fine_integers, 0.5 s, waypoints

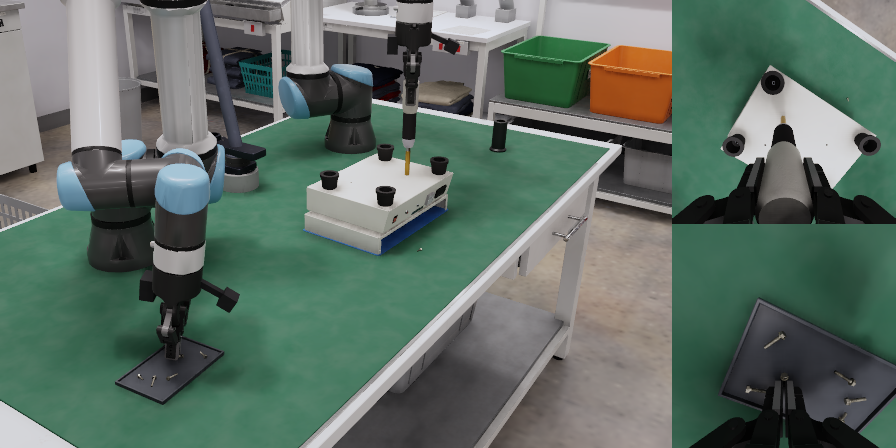R 404 -620 29, -12 -8 -99, 51 -86 0, 2. L 432 81 292, 1 0 -100, 51 -86 0, 34. Camera 1165 -1284 704, -51 75 -43, 83 56 1
40369,-62038,2927,29824,8198,-2063,180,43207,8079,29192,30304,8242,93,3444

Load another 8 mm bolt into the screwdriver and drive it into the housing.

40372,-62040,2826,29843,8183,-2095,7,43169,8155,28692,30357,8256,-81,2462
